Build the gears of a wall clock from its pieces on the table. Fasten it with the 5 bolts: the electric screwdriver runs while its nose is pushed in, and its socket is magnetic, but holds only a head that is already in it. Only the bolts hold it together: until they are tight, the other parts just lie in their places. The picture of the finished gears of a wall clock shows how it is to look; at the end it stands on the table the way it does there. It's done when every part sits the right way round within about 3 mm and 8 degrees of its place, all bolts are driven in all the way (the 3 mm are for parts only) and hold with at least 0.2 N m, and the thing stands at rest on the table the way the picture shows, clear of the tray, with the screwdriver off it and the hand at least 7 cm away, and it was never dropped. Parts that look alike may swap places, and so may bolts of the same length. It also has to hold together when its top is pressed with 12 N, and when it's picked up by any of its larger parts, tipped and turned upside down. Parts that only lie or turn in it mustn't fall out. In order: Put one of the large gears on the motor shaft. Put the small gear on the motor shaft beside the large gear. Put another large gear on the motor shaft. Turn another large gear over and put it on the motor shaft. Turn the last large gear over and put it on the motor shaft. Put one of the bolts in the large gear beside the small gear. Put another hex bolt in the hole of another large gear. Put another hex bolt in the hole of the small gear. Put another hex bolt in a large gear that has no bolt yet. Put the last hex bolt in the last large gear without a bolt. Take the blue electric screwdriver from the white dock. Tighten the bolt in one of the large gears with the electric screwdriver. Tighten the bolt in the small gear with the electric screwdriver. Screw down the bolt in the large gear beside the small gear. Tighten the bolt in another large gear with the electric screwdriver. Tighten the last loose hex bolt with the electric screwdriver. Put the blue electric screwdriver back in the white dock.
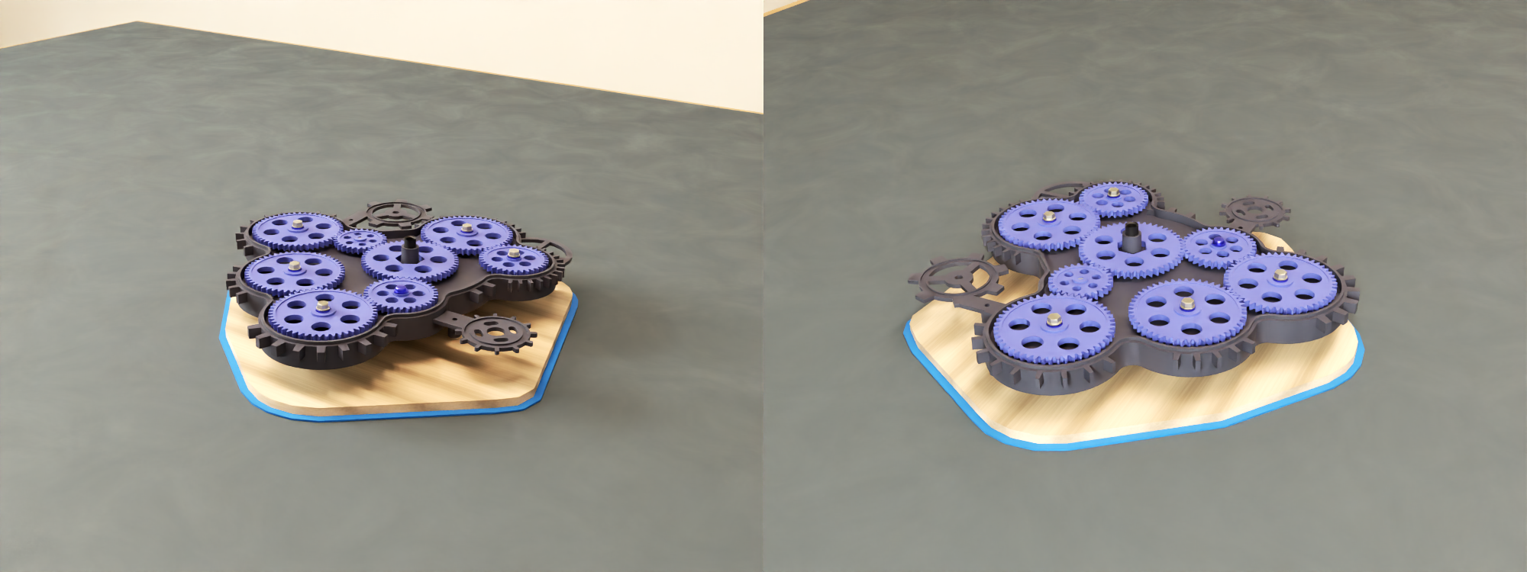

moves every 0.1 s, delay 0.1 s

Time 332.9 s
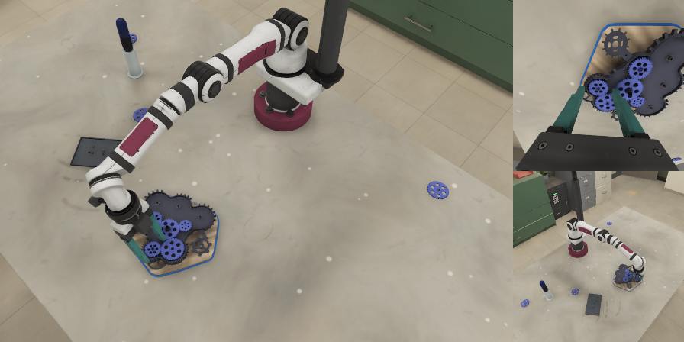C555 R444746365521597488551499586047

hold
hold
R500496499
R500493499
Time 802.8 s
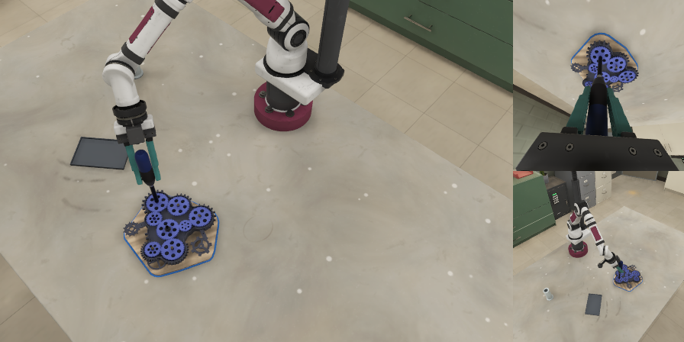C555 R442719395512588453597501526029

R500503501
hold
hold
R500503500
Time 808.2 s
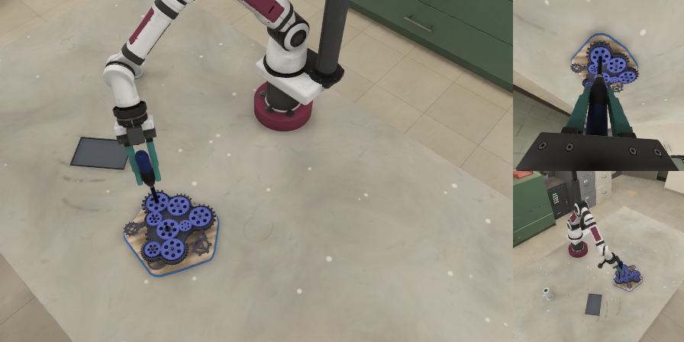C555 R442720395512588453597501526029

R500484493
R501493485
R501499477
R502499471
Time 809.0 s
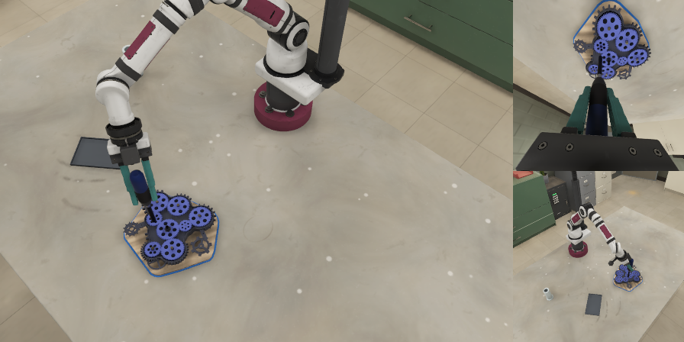C555 R443715377512588454597500526029

R501499470
R501500476
R501501481
R501502486
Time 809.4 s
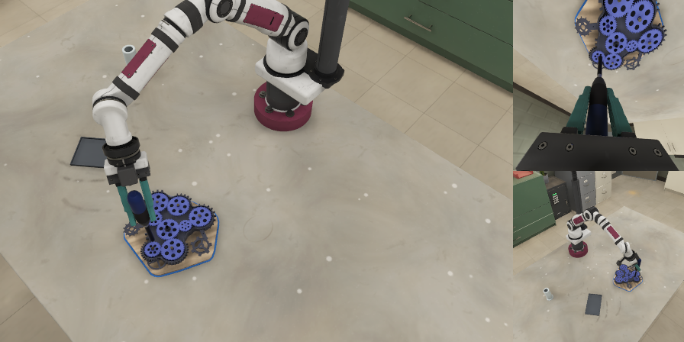C555 R443715365512588454597500526029

R500501493
hold
hold
hold
hold
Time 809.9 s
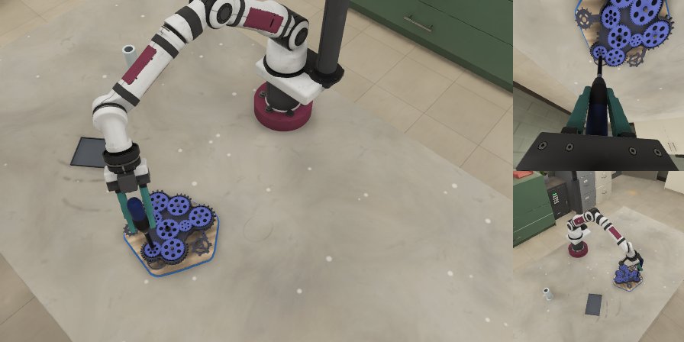C555 R443716363512588454597500526029

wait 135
R500500500500500501500
R504502499501500505500
R508504499503500508500
R507504499502500507500
R503504500501500503500
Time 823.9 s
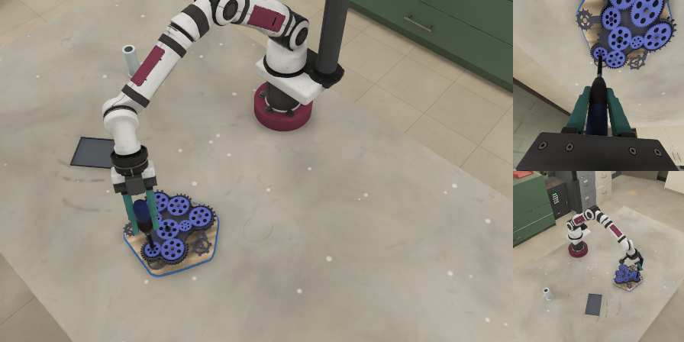C555 R445717362505589456596507526029

R501503500
R500503500
R500502500
R499502500
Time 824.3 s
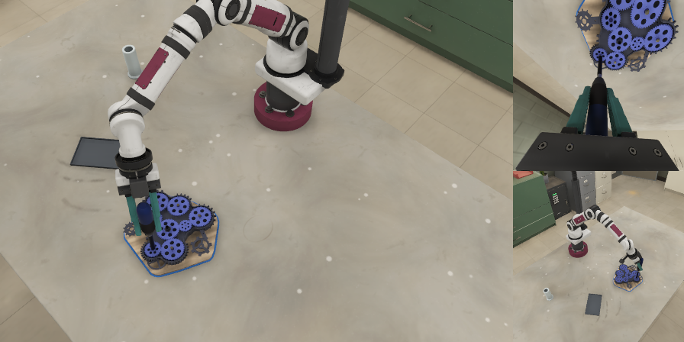C555 R446719362504590456596508526029

R500502500
R500503500
hold
hold
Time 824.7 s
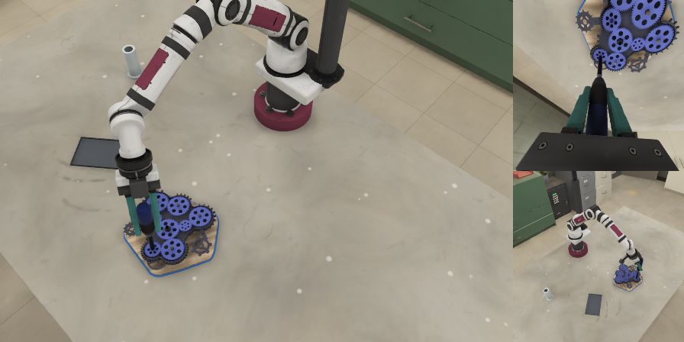C555 R445719362504590456596509526029

hold
R500502500500500499500
R498502501499500497500
R495502501498500494500
R494502502498500493500
R495502502498500494500
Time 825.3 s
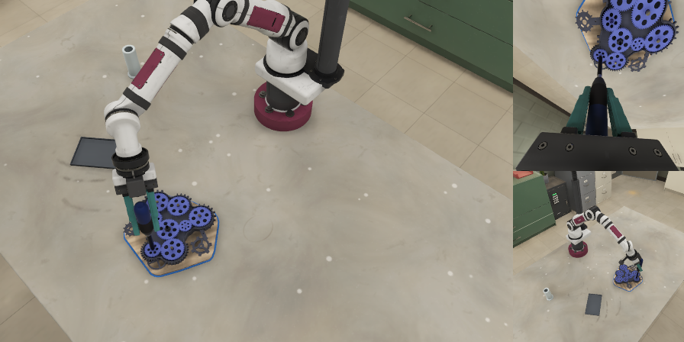C555 R444719363507589455596505526029

R497502501
R499503500
R500503500500500499500
hold
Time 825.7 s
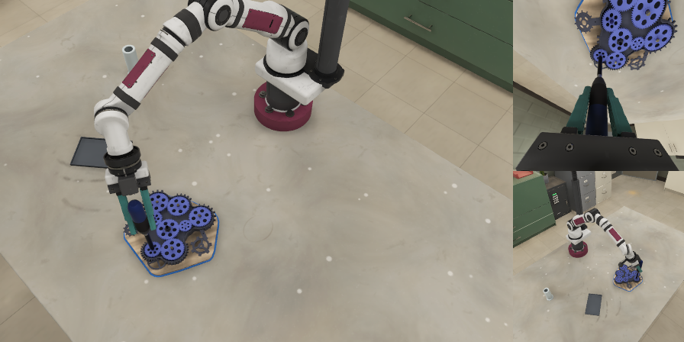C555 R443719363512588453597501526029

hold
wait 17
R500503499
R500504499
R501504500
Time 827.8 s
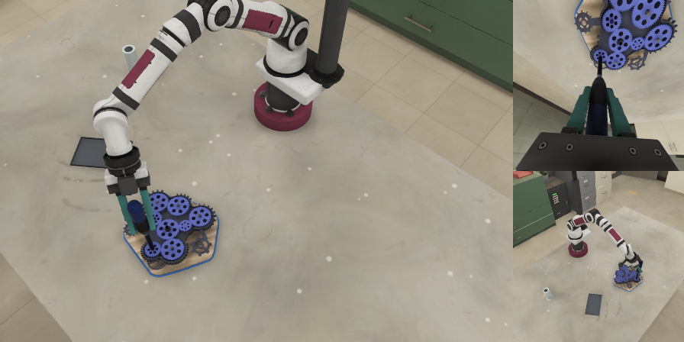C555 R443719363512588454597500526029

hold
hold
hold
hold
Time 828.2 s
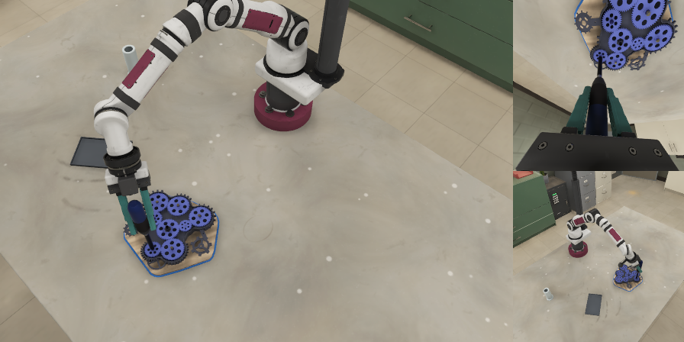C555 R443719363512588453597501526029

hold
R500503499
hold
hold
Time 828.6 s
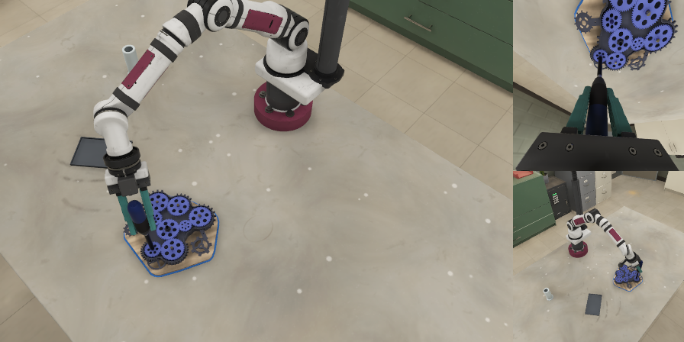C555 R443719363512588454597500526029

R500504500
hold
hold
R501504499
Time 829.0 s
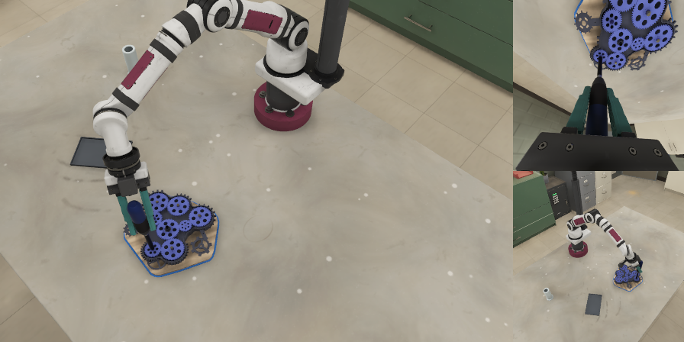C555 R443720363512588453597500526029

hold
hold
R500503500
hold
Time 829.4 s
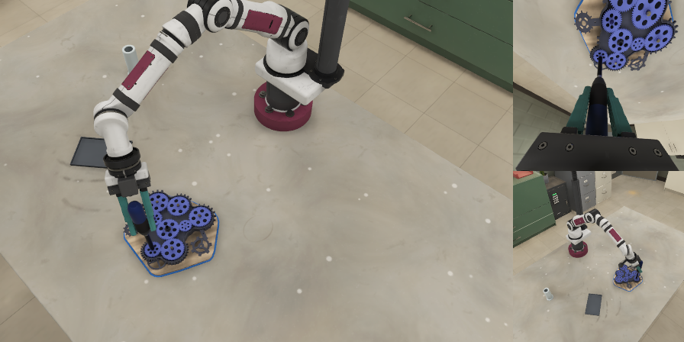C555 R443720363512588454597500526029

hold
hold
R501504500
hold
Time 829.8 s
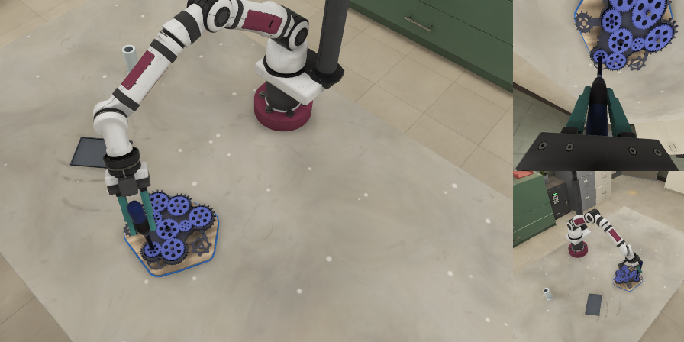C555 R443720363512588453597500526029

hold
hold
hold
hold
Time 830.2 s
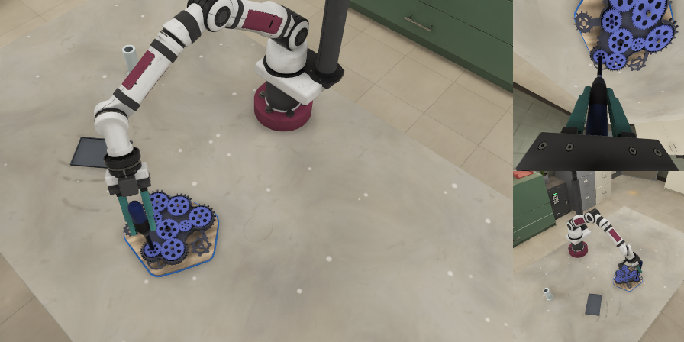C555 R443720363512588453597500526029

hold
R500504500
hold
hold
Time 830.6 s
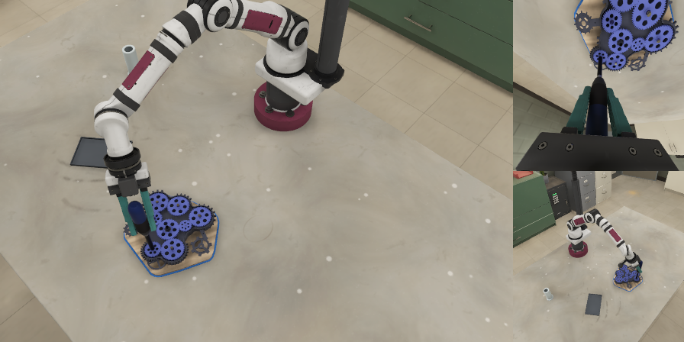C555 R443720363512588453597500526029

hold
hold
hold
hold
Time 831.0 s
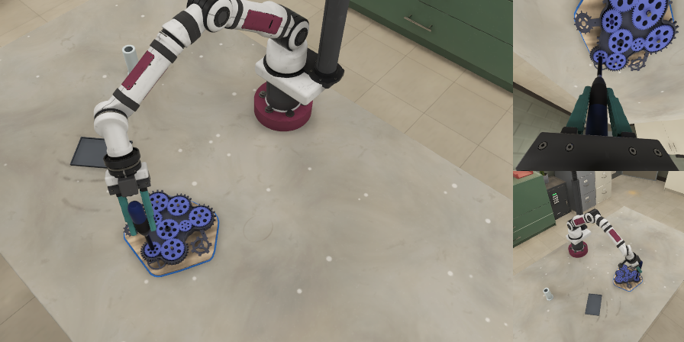C555 R443720363512588453597500526029

hold
hold
hold
hold
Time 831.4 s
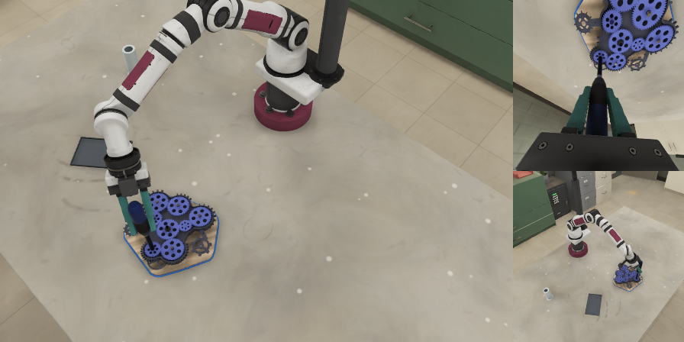C555 R443720363512588453597500526029

hold
hold
hold
hold
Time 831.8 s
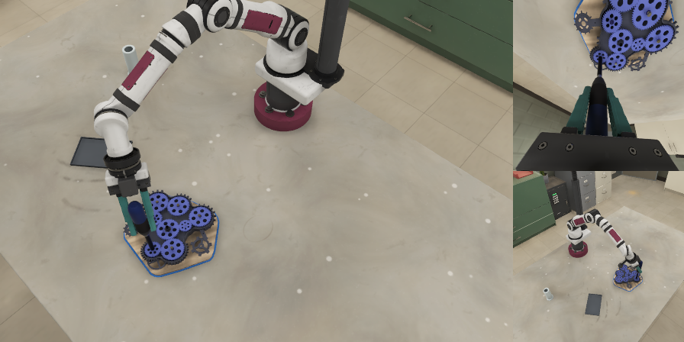C555 R443720363512588453597500526029

hold
R501504500
hold
R500503500
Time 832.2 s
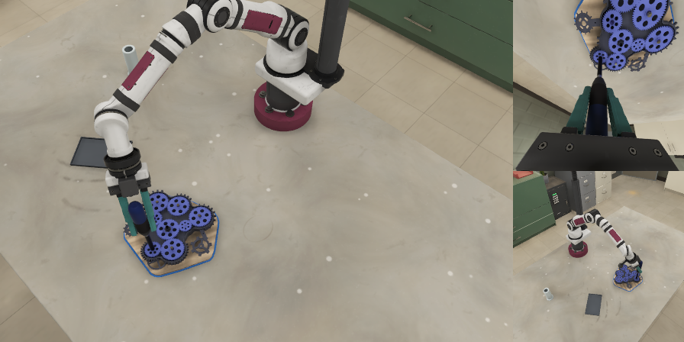C555 R443721363512588453596501527029

hold
hold
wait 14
R500494500
R500482500
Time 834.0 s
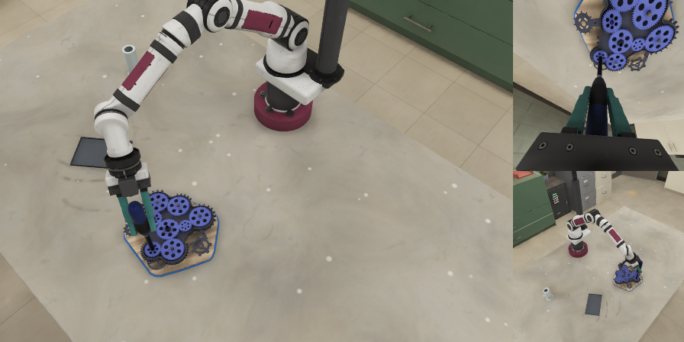C555 R443720363512588453597500526029

R505481500
R511488500
R519496499
R524499498
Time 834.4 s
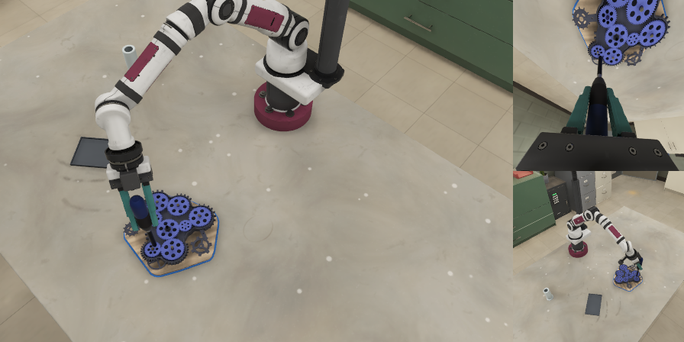C555 R446715363512588453597500526029

R523500498
R518502499
R510502500
R504501500
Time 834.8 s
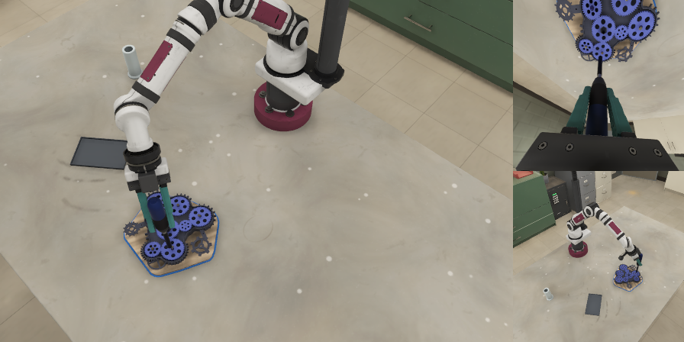C555 R454715362512588453597500525029

hold
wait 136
R500500501
R500502505497500501500
R500503509495500502500
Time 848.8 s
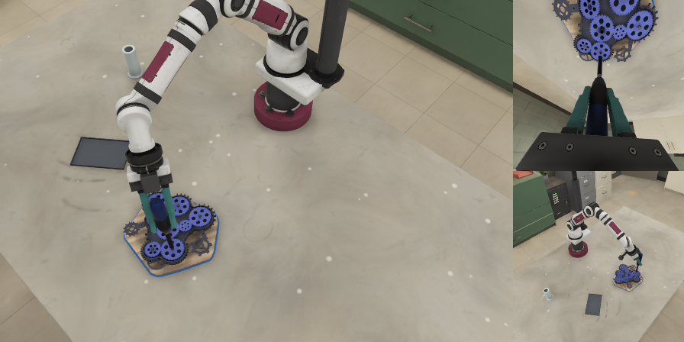C555 R455716362512588453597500526029

R500504508
R500504504
R500504501
R500503500
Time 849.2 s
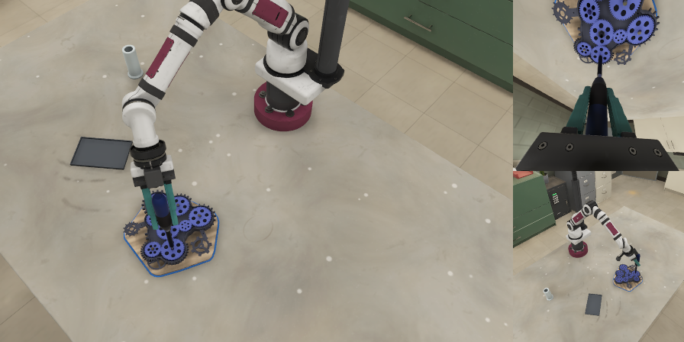C555 R455717365511586450597503526029

R500502499
R500503499
R500504499
R500504500
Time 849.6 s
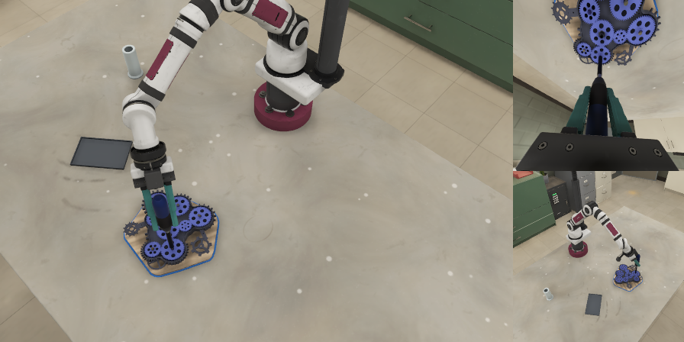C555 R455718365511586449597503526029

hold
hold
R500503500
R500504500501500500500
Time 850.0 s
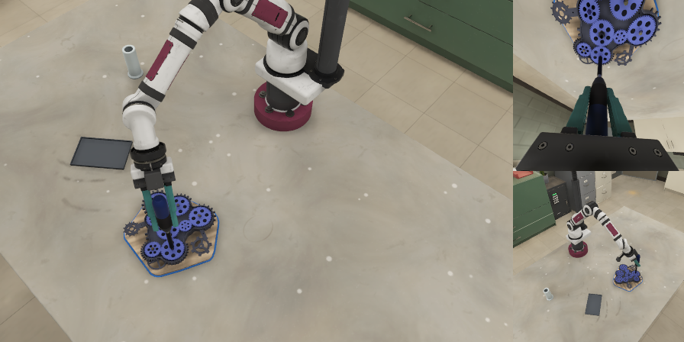C555 R455718365511585449597503526029

R500504497503500499500
R500503494505500499500
hold
hold
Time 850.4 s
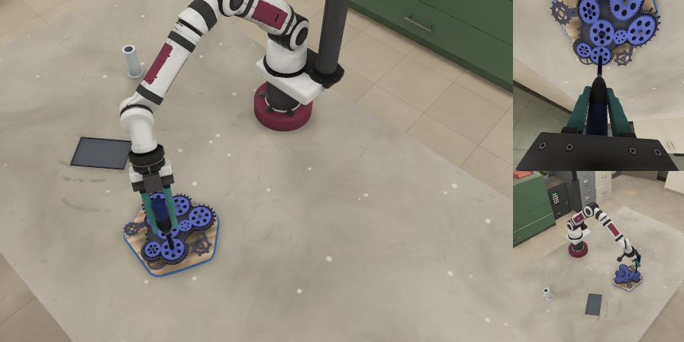C555 R454719364512587453597501526029

hold
R500502499500500500500
hold
hold
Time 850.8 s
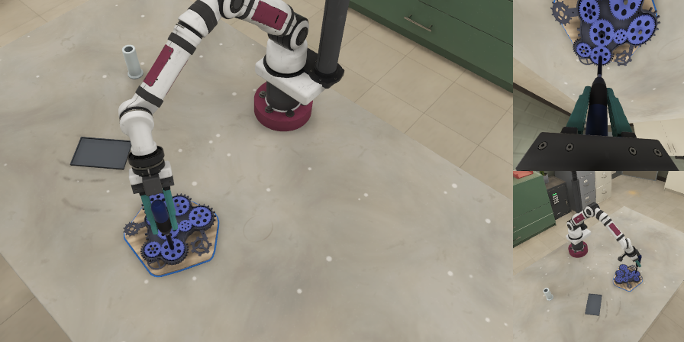C555 R454719363512588454597501526029

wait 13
R500503500
hold
R500503499
R500503499
hold
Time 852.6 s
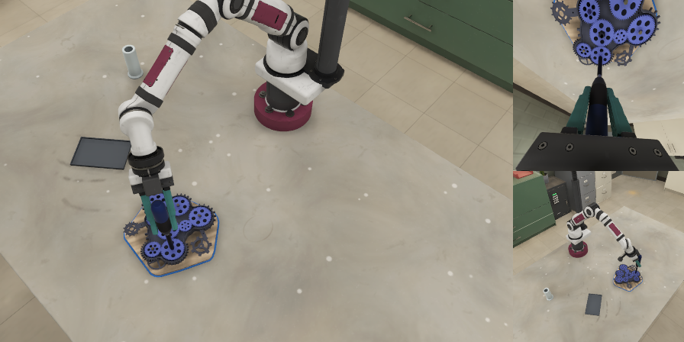C555 R454719363512588454597501526029

R500503500
hold
hold
R500503499
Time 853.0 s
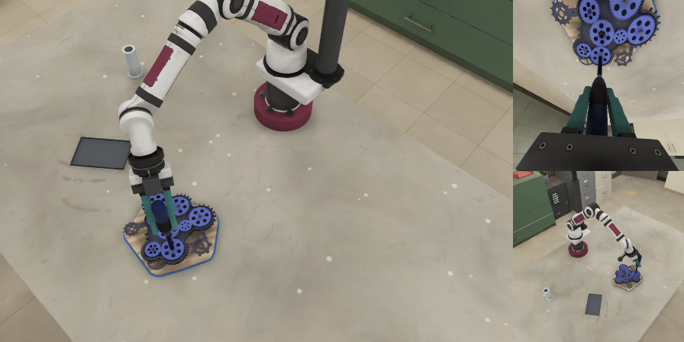C555 R454719363512588454597501526029

R500504499
hold
R500503500
hold
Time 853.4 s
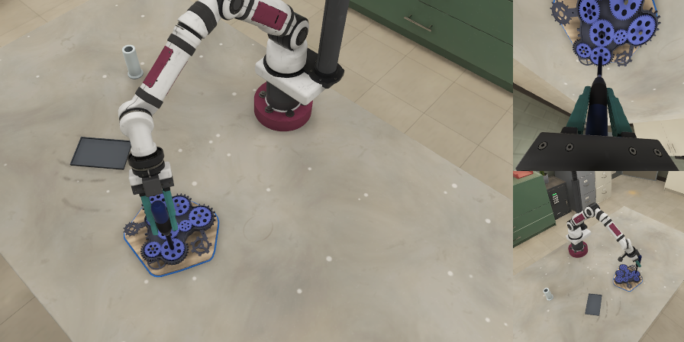C555 R454720363512588454597501526029

hold
hold
hold
hold
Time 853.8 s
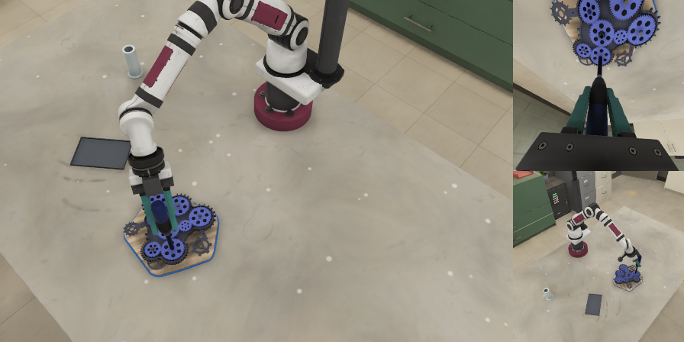C555 R454719363512588454597501526029

R500504499
hold
hold
hold
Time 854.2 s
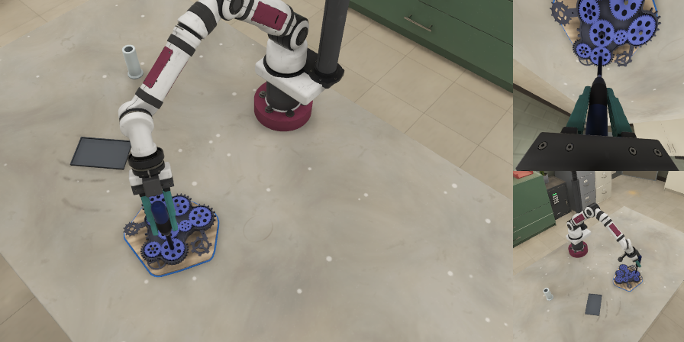C555 R454720363512588454597501526029

hold
hold
hold
hold
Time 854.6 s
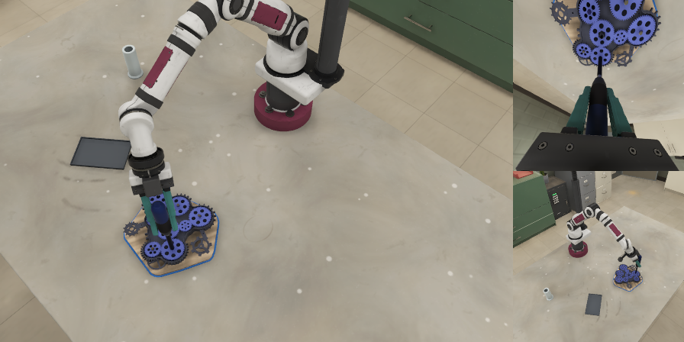C555 R454720363512588454597501526029

hold
R500503500
hold
hold
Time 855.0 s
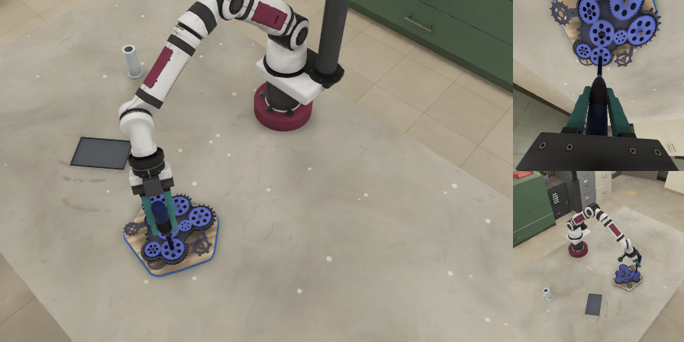C555 R454720363512588454597501526029

hold
hold
R500504500
hold
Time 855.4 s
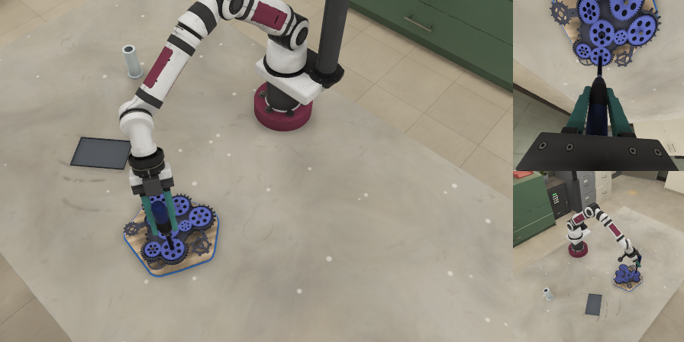C555 R454720363512588454597501526029

hold
hold
hold
hold
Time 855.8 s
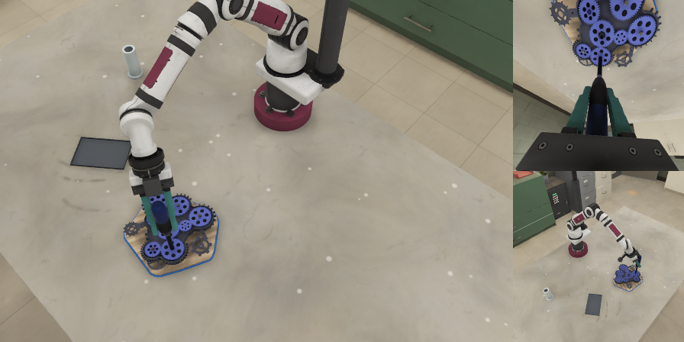C555 R454720363512588454597501526029

R500503499
hold
hold
R501503500
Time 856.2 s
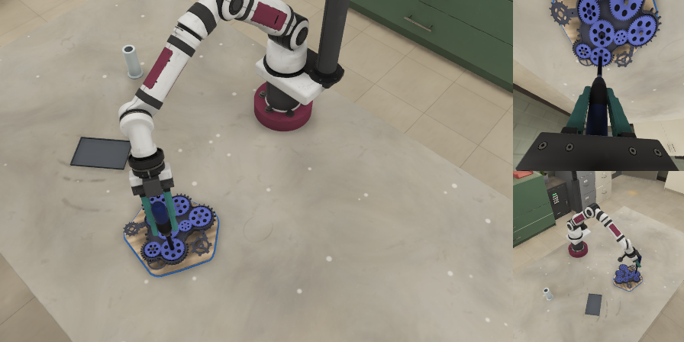C555 R454720363512588454597500526029

hold
hold
hold
hold
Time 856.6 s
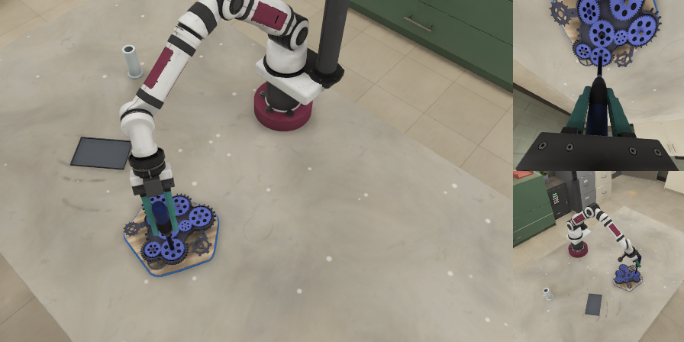C555 R454720363512588454597501526029

R500504500
hold
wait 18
R500502499
R500494499
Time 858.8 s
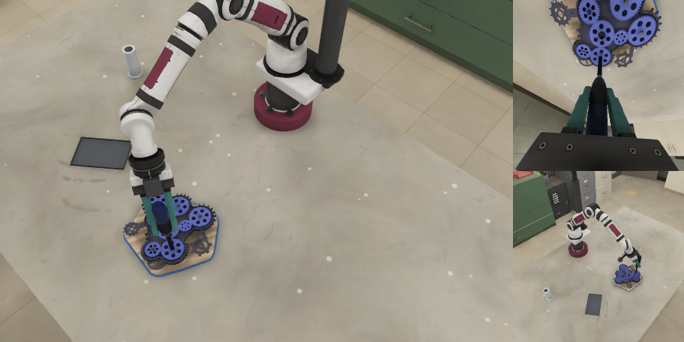C555 R454721363512588454597501526029

R501483500
R503481504
R506488509
R511496516
